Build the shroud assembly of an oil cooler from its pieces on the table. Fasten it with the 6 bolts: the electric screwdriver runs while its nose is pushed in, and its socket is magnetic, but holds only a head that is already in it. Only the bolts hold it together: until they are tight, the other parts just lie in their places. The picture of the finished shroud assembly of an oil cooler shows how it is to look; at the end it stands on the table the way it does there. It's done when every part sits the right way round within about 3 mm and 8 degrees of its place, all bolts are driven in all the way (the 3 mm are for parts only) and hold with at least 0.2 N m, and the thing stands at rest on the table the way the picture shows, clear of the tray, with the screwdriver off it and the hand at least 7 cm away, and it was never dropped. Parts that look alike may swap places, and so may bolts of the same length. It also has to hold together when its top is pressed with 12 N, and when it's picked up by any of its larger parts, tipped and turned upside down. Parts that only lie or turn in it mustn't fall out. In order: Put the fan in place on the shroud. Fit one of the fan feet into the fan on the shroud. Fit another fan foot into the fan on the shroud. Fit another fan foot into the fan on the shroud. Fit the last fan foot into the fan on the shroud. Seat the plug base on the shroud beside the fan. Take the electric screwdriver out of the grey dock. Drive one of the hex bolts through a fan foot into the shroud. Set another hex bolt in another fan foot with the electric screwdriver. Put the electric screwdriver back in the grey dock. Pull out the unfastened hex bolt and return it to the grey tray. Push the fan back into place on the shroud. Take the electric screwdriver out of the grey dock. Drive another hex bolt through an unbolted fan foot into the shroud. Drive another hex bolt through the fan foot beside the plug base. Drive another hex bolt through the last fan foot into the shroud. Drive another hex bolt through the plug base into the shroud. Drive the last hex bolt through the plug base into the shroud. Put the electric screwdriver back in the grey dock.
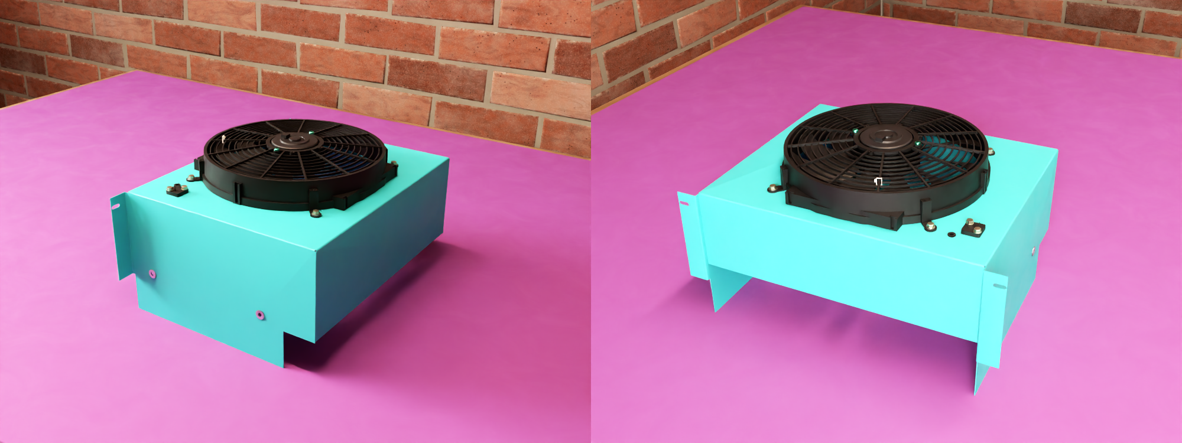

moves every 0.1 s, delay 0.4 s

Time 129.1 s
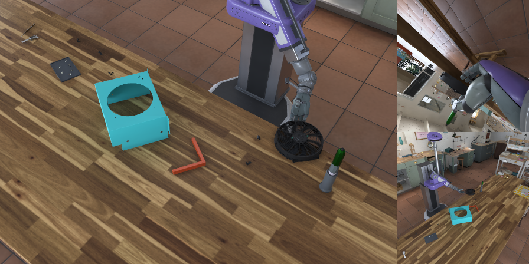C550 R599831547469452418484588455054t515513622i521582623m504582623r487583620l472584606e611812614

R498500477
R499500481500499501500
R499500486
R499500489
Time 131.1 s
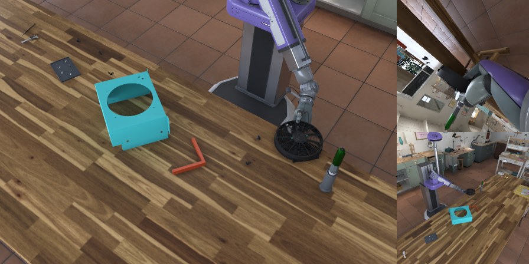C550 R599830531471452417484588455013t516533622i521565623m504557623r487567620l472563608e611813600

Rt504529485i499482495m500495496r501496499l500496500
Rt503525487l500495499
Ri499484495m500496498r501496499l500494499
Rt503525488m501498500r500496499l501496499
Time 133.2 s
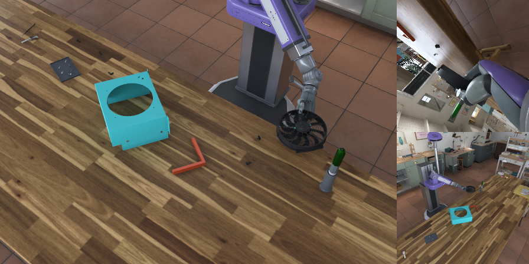C550 R599812531470452417484588455001t517539621i521561622m505549620r487564619l473559607e610797602

hold
hold
Rl499498500
Rt501523488r501496499
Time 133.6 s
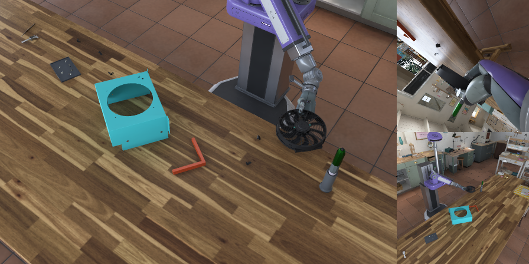C550 R599812531470452417484588455001t517539621i522561622m505549620r487565619l473562608e610797602

hold
Rl500497500
Rr500496499l500496499
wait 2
Rl500499500
Rl499501500
Rt500523489
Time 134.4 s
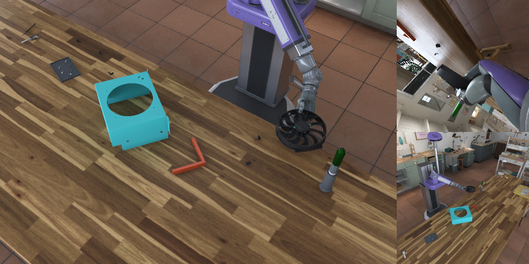C550 R599812531470452417484588455001t517539621i522561622m505549620r488565619l473560608e610797602

Rl499498500
Rr500495499l500499500
hold
Rl500497500
hold
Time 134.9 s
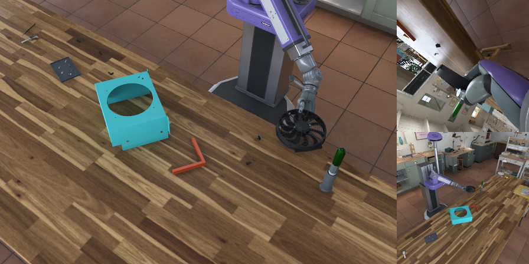C550 R599812531470452417484588455001t516539621i522561622m505549620r488565619l473562608e610797602

Rl499496500
Rr501495498l500494499
hold
hold
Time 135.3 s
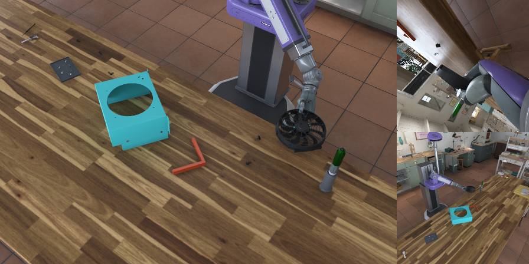C550 R599812531470452417484588455001t516538621i522561622m505549620r487565619l473562608e610797602

Rr500496499l500499500
Rr500497499
hold
Rr501496499l500495499
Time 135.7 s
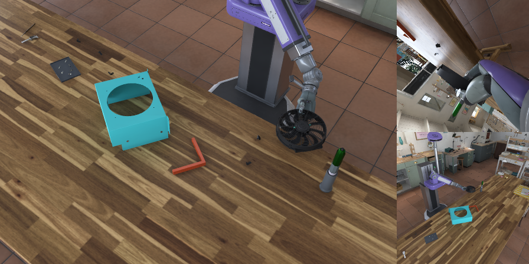C550 R599812531470452417484588455001t516538621i522561622m505549620r488564619l473559608e610797602

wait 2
Rl500499500
Rl499500500
Rl500499500
Rl500496499
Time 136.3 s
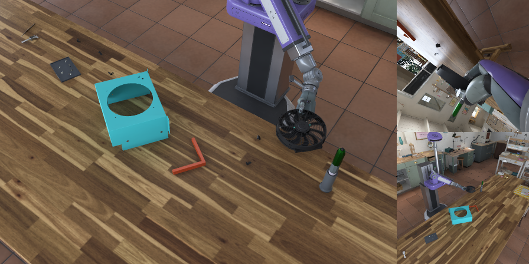C550 R599812531470452417484588455001t516538621i522561622m505549620r488564619l473559608e610797602

hold
hold
Rl499499500
Rl499501500
Rl499500500
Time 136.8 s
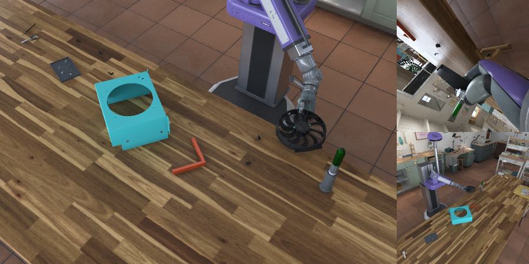C550 R599812531470452417484588455001t516538621i522561622m505549620r488564619l473560607e610797602

Rl500498500
Rt501523489l500499500
Rl500497500
Rl500496499
R500494499498500499500
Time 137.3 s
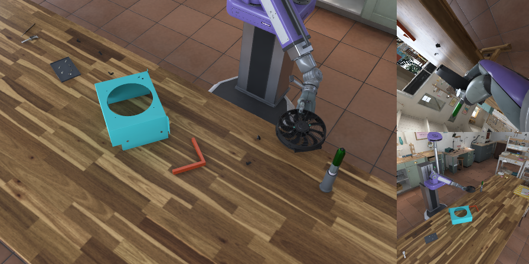C550 R599812531470452417484588455001t516538621i522561622m505549620r488565619l473562608e610797602

R501485496497500498500
R503474493495500497500l499499500
R505465491493500497500l499501500
R506460490492500496500
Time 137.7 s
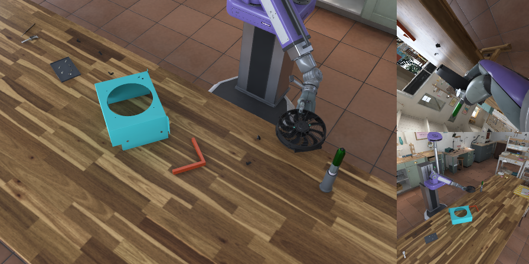C550 R599812531470452418484588454001t516538621i522561622m505549620r488565619l473561608e610797602

R507458489492500496500t501522489l500499500
R507457489492500496500i498485495l500499500
R507457489492500496500
R507457489492500496500r500495498l500498500
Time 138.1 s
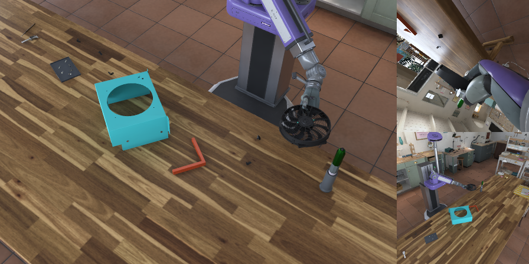C550 R601799527468448421489585448001t516538621i522560622m505549620r488565619l473562608e611788599

R507458488491500496500
R507458488491500496500l500498500
R507457488492500496500l499496500
R507460490492499497500r501496499
